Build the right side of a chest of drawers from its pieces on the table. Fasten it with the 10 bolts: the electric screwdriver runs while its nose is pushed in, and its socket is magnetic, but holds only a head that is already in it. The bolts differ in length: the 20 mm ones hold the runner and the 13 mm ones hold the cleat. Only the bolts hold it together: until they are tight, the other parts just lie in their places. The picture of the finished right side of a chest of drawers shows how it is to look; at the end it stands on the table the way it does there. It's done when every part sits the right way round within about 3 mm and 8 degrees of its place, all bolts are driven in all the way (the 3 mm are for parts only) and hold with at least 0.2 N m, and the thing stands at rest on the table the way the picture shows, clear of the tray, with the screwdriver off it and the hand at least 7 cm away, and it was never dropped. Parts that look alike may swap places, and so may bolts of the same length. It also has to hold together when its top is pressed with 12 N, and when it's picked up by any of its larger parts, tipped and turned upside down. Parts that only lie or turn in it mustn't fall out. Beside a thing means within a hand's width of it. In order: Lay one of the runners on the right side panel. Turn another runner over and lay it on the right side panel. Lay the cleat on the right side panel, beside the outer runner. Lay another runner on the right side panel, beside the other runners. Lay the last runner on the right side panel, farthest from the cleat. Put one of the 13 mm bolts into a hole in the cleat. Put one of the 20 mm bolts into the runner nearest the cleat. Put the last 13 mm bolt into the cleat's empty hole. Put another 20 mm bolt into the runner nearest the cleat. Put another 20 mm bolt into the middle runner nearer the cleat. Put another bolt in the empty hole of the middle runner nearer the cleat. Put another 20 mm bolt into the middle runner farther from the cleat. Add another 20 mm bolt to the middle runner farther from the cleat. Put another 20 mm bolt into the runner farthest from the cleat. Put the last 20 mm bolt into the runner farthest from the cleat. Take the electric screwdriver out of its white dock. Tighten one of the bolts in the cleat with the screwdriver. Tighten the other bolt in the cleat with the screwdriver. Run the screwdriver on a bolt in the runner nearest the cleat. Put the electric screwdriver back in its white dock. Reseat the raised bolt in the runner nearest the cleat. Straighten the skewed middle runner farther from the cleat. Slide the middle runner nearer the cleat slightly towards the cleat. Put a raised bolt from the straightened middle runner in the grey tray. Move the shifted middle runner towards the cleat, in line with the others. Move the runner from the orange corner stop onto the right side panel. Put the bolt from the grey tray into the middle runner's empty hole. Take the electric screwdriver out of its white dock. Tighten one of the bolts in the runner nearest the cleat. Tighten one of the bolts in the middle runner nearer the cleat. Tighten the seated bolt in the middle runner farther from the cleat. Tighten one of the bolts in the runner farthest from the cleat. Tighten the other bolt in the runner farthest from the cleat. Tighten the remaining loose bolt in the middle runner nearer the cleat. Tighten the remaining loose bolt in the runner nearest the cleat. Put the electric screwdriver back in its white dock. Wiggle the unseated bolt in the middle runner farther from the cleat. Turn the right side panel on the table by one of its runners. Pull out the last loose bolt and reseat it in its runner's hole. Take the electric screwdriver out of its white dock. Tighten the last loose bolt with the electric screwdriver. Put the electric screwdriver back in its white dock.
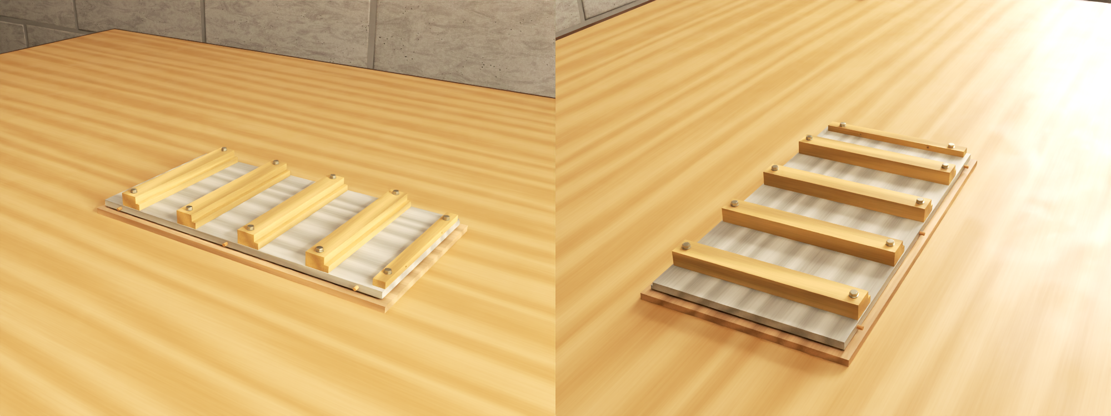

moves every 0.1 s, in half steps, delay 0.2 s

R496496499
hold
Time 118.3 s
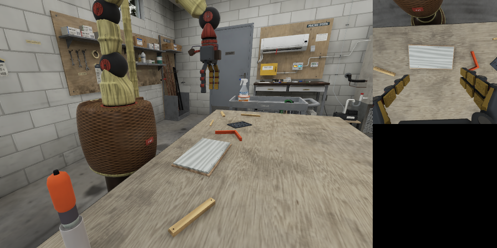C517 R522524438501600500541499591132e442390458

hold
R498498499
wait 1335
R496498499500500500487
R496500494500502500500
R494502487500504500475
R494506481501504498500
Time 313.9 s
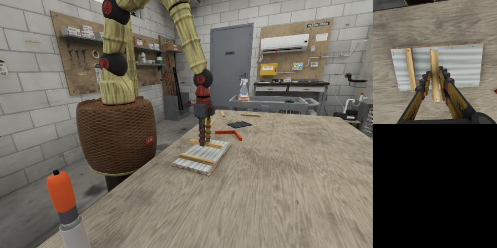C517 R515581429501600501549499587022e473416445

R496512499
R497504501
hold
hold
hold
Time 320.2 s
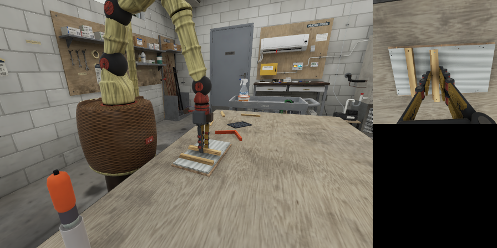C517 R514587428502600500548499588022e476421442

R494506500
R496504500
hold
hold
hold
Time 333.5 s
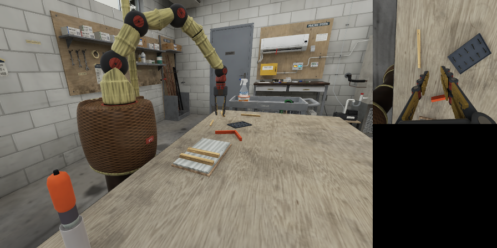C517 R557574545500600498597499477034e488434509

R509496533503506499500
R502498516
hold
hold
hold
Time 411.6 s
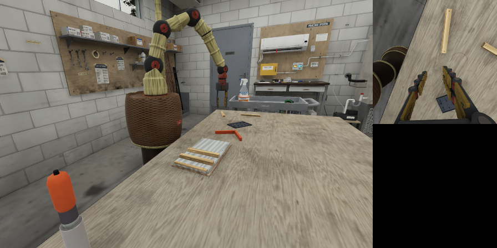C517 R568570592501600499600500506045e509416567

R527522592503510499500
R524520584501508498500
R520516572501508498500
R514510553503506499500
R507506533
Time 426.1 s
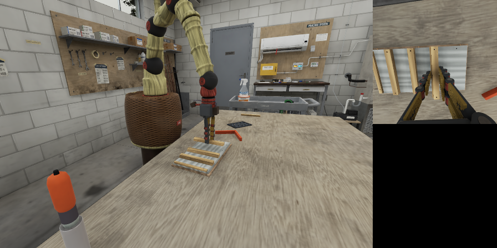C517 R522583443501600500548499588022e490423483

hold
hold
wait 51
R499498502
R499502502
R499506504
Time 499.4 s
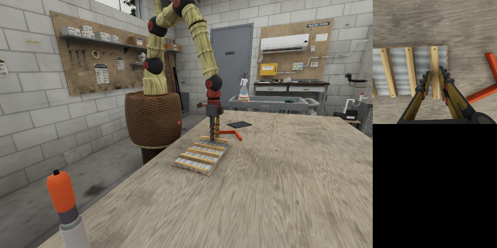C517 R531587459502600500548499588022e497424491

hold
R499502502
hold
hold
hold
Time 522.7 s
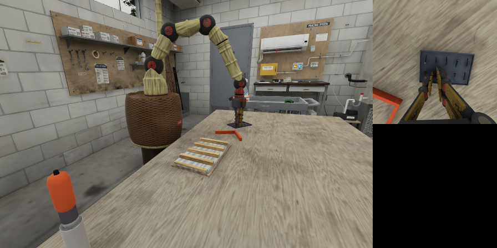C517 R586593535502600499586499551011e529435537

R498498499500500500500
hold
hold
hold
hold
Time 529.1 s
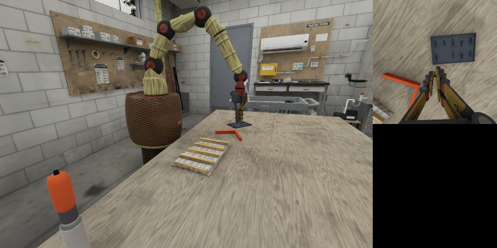C517 R581581518502600499594499535006e521426528

R472506399497530501500
R475512409497528501500
R479512421498524499500
R483510442498518499500
R488508463498512499500
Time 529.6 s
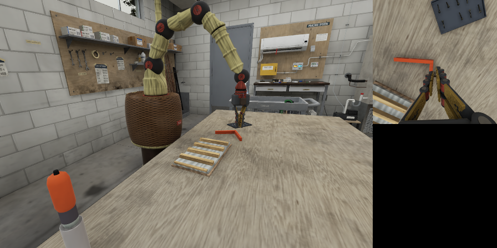C517 R575582492501600499600499508007e518426513

R494502483
hold
R498496499
hold
R498498499
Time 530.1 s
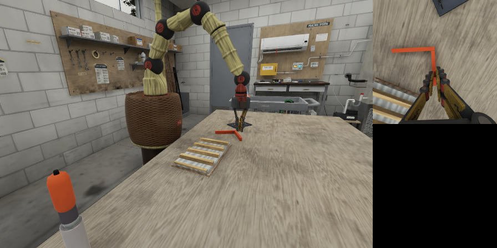C517 R572584483501600499600499499007e517428508

hold
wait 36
R498498499
R498504499
R497510501500502500500
R497514501
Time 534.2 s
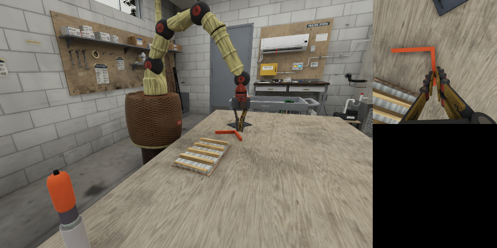C517 R573584483501600498600499499007e517428508

R497516501
R496516500
R496510499
R499504497
R498500499500500500505
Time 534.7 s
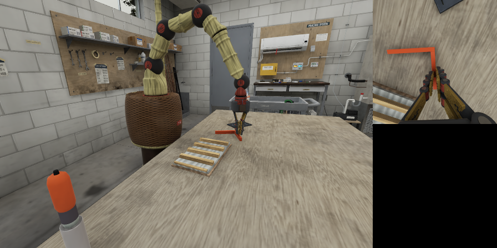C517 R572589483501600498600499498007e519432507

hold
hold
hold
hold
hold
R496498499
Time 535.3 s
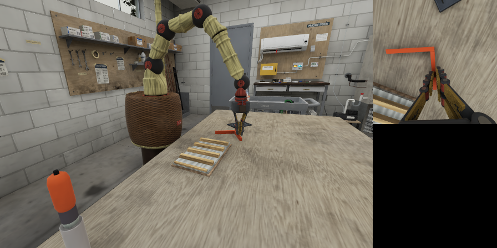C517 R572589483501600498600499498009e519432507

R496494499502500501500
R496490499509500499500
R499484497518500498500
R498482493530498499500
R497484490543498499500
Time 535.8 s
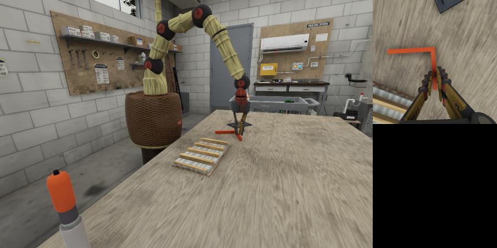C517 R572589483501600501600499498012e519432506

R500488489556498498500
R502492490565500497500
R502496490568500496500
R499500491567500498500
R499500491563500498500
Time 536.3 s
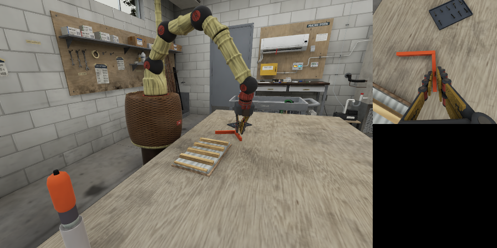C517 R572586481501589546600499499012e518445485

R498500493556500498500
R498500495546500498500
R496500499533502498500
R497498501520502499500
hold
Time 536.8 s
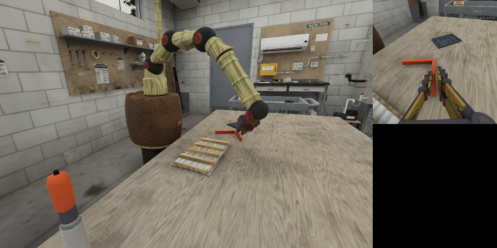C517 R573586478501559581600499499012e520468470

hold
hold
hold
hold
hold
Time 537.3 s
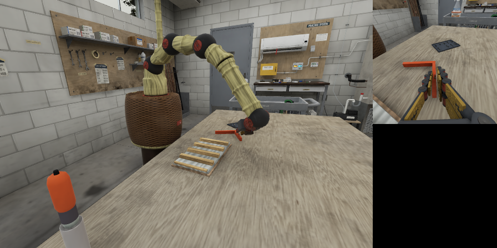C517 R572586478502551586600498498012e520474468

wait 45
R499498504
R498502506500498500500
R497508507
R500510506
R501508503
R499504502
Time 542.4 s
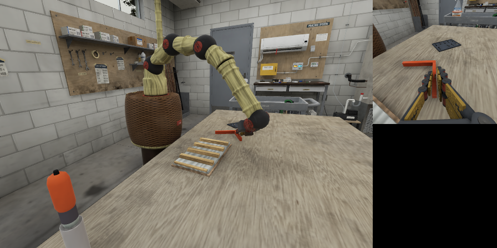C517 R572588479501551586600499499012e520475468

R497502501
R499502502498500499495
hold
hold
hold
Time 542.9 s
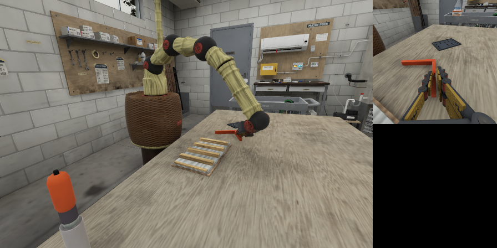C517 R573589479501551586600498499012e520477468

R499500502
hold
R499500504498500499497
hold
hold
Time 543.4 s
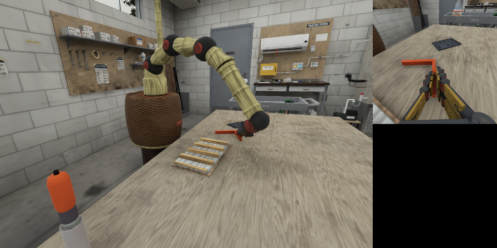C517 R573589479501551586600498500006e520477468

hold
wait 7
R499500504500502500500
hold
hold
hold
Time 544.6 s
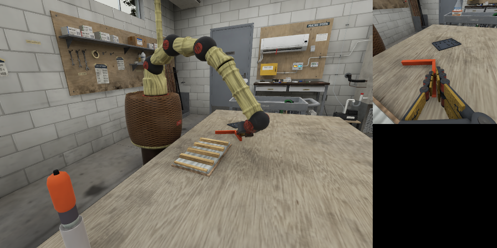C517 R573589479502551586600499499006e520477468

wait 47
R499496502
R499492502
R496482499496500499500
R491474495492500499500
R482468487480502501500
R469468480470502501500
R458468469457504501500
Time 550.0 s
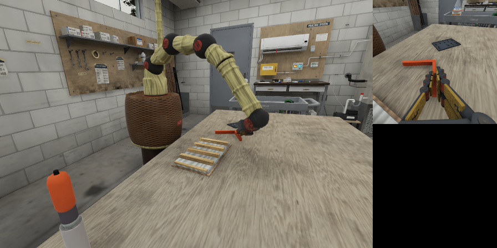C517 R572587478502553585600498499006e519472469

R447474460445506503500
R442474454440506505500
R442474450440506505500
R440476449444508506500
R436480448450512507500
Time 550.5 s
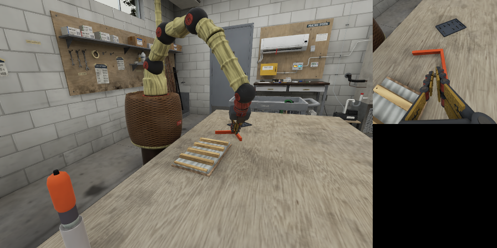C517 R560580469505582557600498494006e509443476

R429486445459518508500
R424490441467522507500
R422494436476526508500
R422494434477530509500
R421496431479532509500
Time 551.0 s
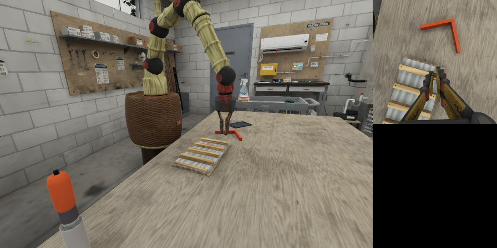C517 R543577454506598518598498480006e497424485

R418496430481532510500
R417496432481530512500
R416498434481530512500
R415502436480528514500
R414508435478524517500
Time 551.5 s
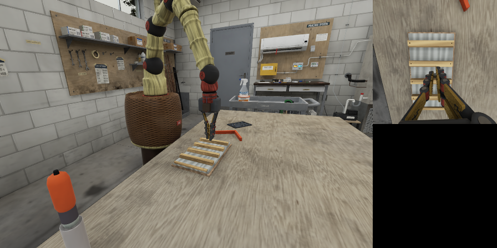C517 R522576436501600500589499454006e486420482

R414512435478518519500
R414512435478514519500
R421514442480510520500
R435518452482508519500
R455520468486506514500
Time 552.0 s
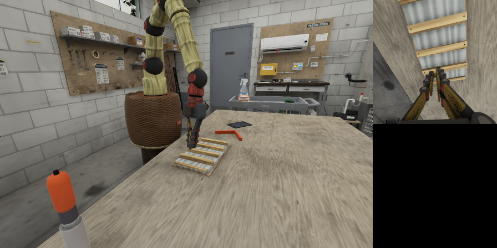C517 R499579418486598483578500438006e480423478

R471520480490504509500
R485516490493502506500
R493512497
R497506501
hold
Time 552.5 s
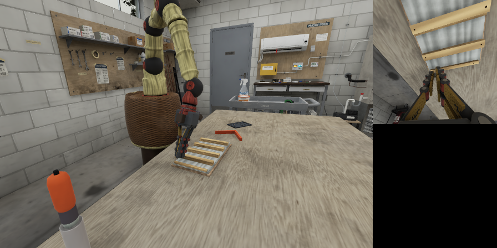C517 R488585410476594475575502434006e479430475

hold
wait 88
R499498502
R499500504
R499502504
hold
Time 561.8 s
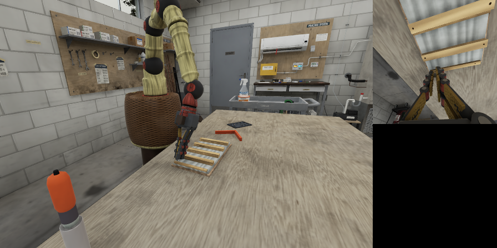C517 R488586409475593474575502434006e479431475

R499500502
hold
R499500502
hold
R499498504
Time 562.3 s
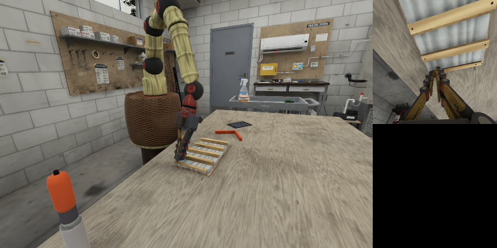C517 R488587409475593474575502434006e479432474

hold
R499496502
hold
R500496504
hold
R499498504
R497498501
R498498499
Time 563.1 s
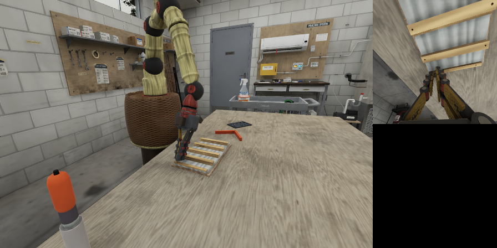C517 R488587410475593474575502434006e480432474

R500496500
R500496504
hold
R497498503
R497498501
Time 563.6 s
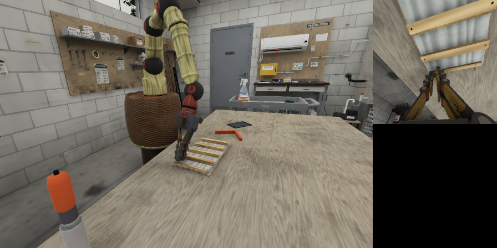C517 R488587410475593474575502434006e480433474

hold
R499498504
R500498504
hold
R499498502
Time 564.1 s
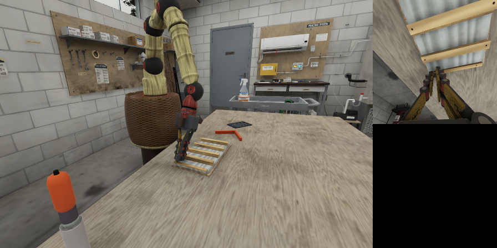C517 R488588410475593474575502434006e480433474

hold
hold
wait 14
R499498502
R499498502498500499507
R499498502
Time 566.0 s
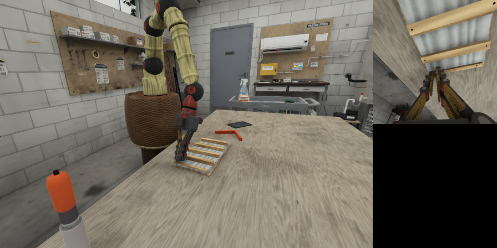C517 R488588410475593474575502434006e480433474

hold
hold
hold
R499494502
R499488502
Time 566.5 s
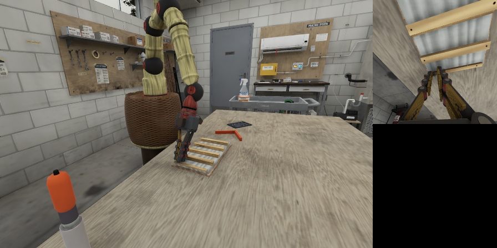C517 R488588410475593474575501434013e480433474

R502480507501500498500
R507472515503500499503
R517468528504496495500
R530468544507494494500
R544472559510492491500
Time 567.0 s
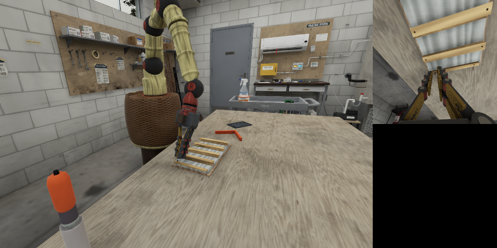C517 R489584411476594475575501434013e479430476

R558476571513490488503
R562480579515490489495
R564480580515490489500
R567484581516486487500
R571488583515484489500
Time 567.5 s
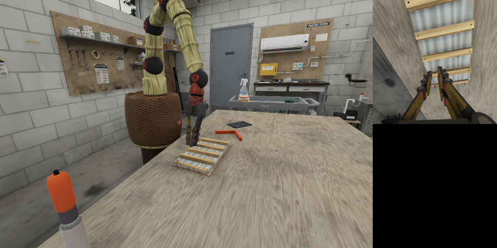C517 R503578429486597482581501441015e482421484

R570490585512480492500
R568492586511474494500
R568494586508470495500
R568498586506466496500
R566500585505464498500
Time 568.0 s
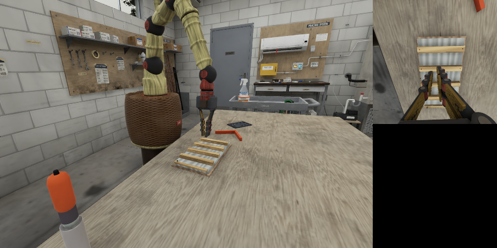C517 R521576450496599491590500457011e488416492

R565498583505464498500
R564498580505466498500
R564498580505466498500
R564498580505464498500
R565496583505464498500
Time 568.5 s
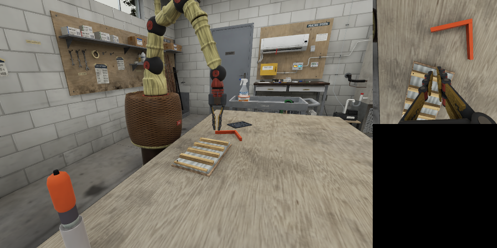C517 R539576472499600493599500487011e497415503

R565496583504464500500
R567498583504464500500
R567498583506466500500
R566498581507468498500
R568500580505472498500
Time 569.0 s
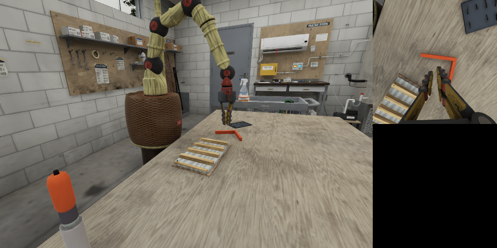C517 R556576493501600496598500520011e506416515

R568504580503476499500
R568508580503480499500
R566512579503486499500
R566514581503488499500
R563514582503488499500
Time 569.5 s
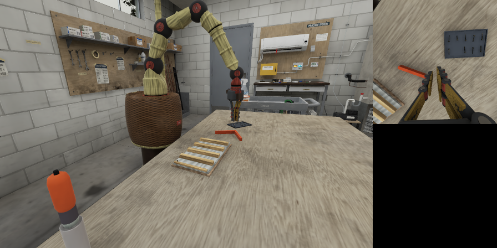C517 R575577515501600498591500541011e516420526

R555518575503490499500
R549522563501492498500
R538524547501494498500
R525524531501496496500
R511522515
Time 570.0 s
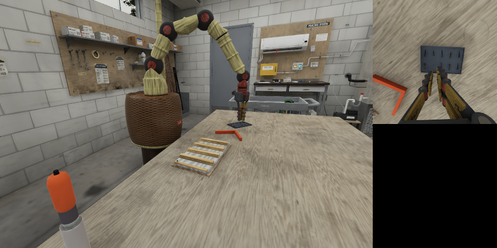C517 R590583534501600498587500549011e526429537

R500516504503498499500
R497508501
hold
hold
hold
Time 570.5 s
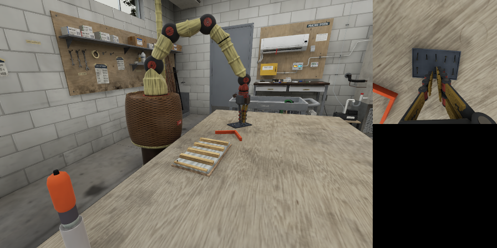C517 R593588537501600499586499550011e530434539

hold
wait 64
R498502499500502500500
R500510500
R498518499500504500500
R498520499
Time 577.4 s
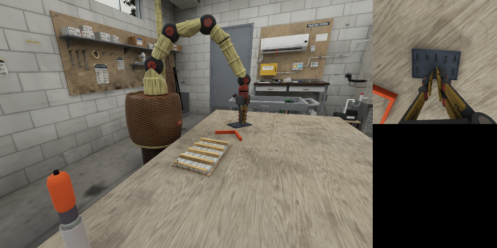C517 R593589537501600499587499549011e530434539

R498514499
R498508499
hold
hold
R498498499500502500495
